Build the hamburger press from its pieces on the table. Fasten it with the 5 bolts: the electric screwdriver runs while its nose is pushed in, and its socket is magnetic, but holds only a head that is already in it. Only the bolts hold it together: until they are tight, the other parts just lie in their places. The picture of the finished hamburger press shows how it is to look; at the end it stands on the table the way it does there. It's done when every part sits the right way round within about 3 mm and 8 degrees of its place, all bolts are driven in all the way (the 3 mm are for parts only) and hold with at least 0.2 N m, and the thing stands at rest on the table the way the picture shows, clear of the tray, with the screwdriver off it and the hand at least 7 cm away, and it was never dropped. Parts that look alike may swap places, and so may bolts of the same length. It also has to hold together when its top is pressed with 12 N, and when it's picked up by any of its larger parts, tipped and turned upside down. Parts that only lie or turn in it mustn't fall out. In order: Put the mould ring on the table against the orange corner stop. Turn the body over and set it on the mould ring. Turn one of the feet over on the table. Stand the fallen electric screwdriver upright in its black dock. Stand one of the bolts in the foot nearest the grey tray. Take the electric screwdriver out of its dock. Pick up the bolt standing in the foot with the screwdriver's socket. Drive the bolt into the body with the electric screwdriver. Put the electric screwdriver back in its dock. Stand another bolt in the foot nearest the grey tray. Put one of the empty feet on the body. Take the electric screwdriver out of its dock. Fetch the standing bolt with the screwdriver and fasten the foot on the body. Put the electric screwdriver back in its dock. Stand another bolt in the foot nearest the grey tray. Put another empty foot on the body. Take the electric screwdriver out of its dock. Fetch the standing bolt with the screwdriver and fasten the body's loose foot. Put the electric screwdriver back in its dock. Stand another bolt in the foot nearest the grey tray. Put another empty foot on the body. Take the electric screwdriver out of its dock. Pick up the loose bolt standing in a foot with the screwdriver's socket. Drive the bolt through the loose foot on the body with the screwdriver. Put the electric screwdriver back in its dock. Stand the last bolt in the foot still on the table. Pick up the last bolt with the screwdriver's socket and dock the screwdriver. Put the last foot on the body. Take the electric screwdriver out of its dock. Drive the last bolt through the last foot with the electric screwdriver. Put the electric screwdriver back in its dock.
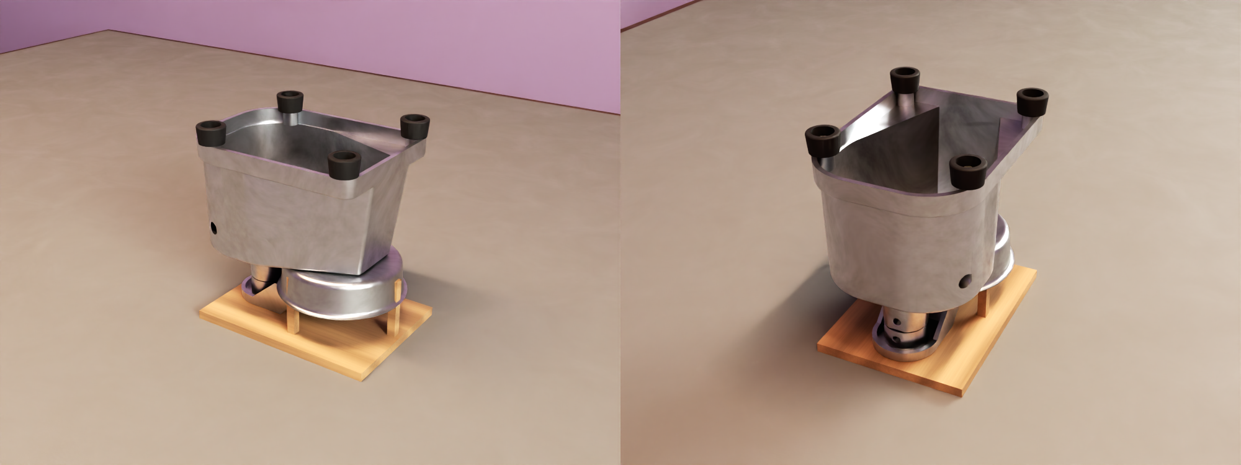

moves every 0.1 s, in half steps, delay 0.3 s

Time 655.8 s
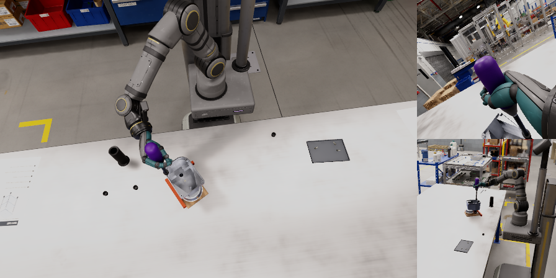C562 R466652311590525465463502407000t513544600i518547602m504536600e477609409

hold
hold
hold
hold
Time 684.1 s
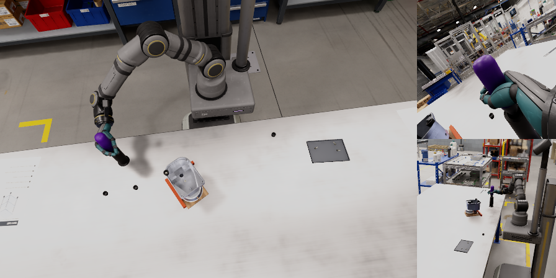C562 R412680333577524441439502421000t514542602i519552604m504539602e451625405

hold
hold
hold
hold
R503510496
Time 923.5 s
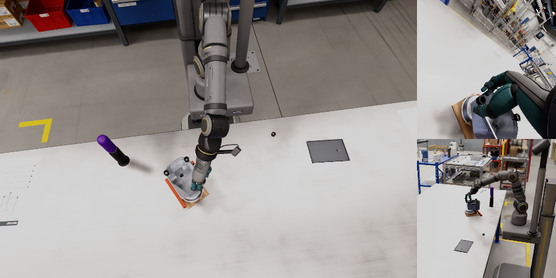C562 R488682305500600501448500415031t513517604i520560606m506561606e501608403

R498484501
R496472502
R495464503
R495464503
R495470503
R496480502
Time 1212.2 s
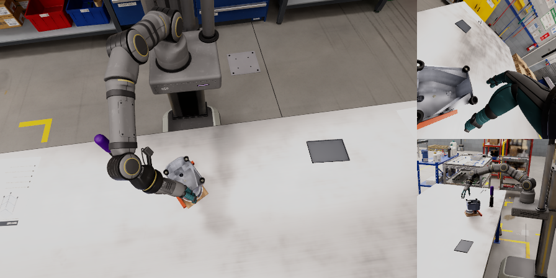C562 R471675293498600499596501471081t513490603i518589604m503590605e443606373

R477426537511512492500i500495501m500494500
R463414558520520487500m500494500
R452418571526526481500t499501500i500497500m500499500
R449428578532530478500t500510501i500494501m500496500
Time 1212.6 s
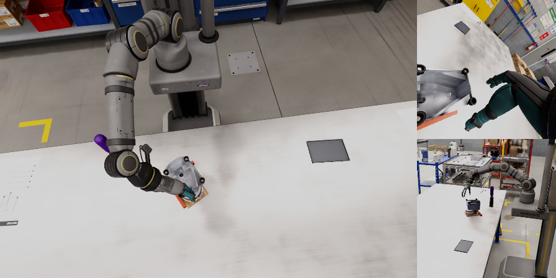C562 R470671294499600500595501470081t513493604i518588605m503588605e443604374

R448444576533532477500t500519501i499489502m500494501
R449454573532534476500t501522501i499487502m500492501
R450464568532534476500t500493499i500503499m501500500
R452468562530534475500m500503500
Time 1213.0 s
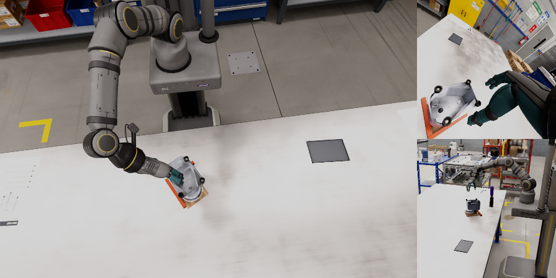C562 R463658305509599513590497457069t513501605i518581606m503583605e439593383

R454472559529534473500
R454476554529534473500
R451480549526534472500
R449484544526534472500
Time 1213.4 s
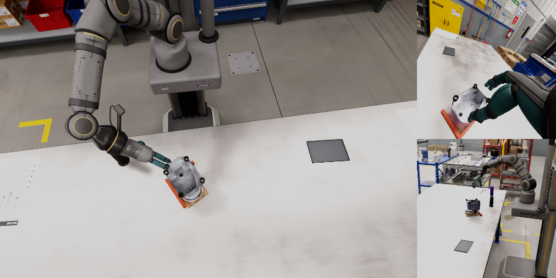C562 R456652317526593526580494440066t513502605i517580606m504581606e435587391

R448486537523536472500
R446490534522536470500
R442494531522536470500
R436498528521536471500
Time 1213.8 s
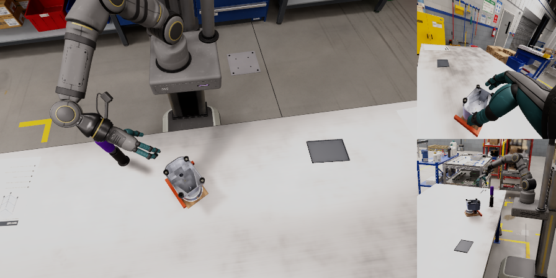C562 R449649325545584531566493425072t513498604i518582605m503582606e431583397

R434502525520538469500
R430506522518538470500
R427512521517538468500
R423520521515538469500
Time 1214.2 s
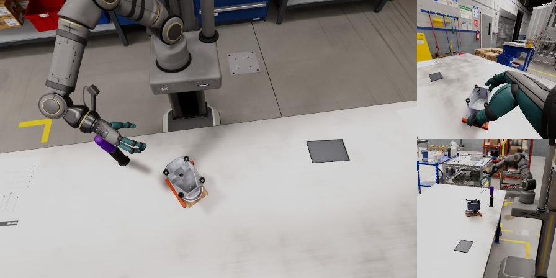C562 R440648330564571529548493413072t513497604i518582605m503582606e427583401

R417528520514538467500
R412534518512538468500
R407542516511538469500
R401552515509540470500
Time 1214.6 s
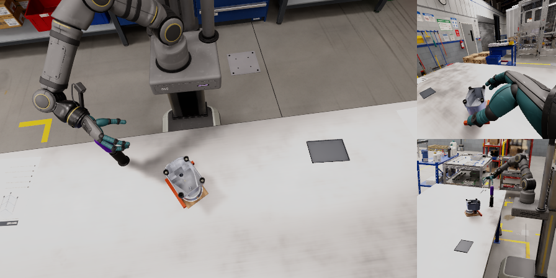C562 R429649333580556520527495404072t513497604i518582605m503582606e422585404

R397568519508538468500
R400582522505536472500
R418594524504528478500
R443594524503520485500
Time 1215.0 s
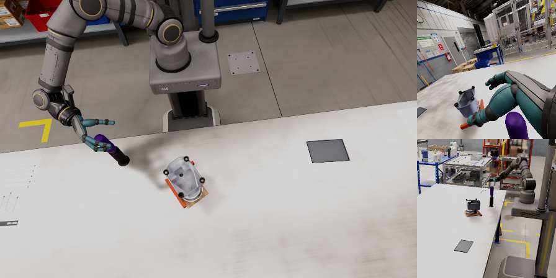C562 R414656336591540504506498400072t513497604i518582605m503582606e414592405

R472584520
R493564513501506497500
R503540505
hold
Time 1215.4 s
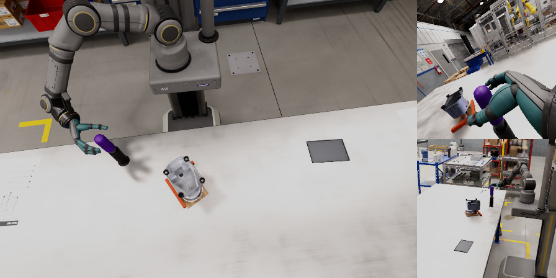C562 R402670339595528491491500400072t513497604i518582605m503582606e404604407

hold
hold
hold
hold
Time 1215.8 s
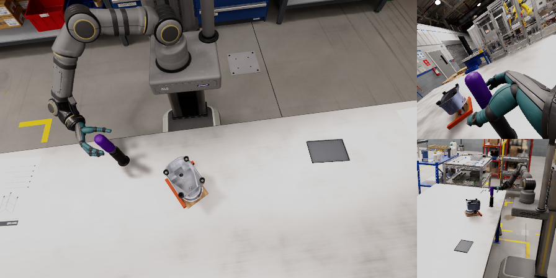C562 R402676341595528489489500401072t513497604i518582605m503582606e402610407

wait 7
R502500499
R510504497502500499500
R520510496504500498500
R535518493505500497500
R543522491505500497500
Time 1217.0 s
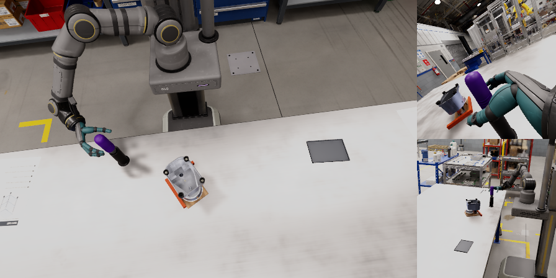C562 R402677340595528489489500401072t513497604i518582605m503582606e402610407

R547518490505500497500
R544512490t500504500i500497500m500497500
R537504493t500505500i500495500m500496500
R529500495t500505500i500495500m500496500
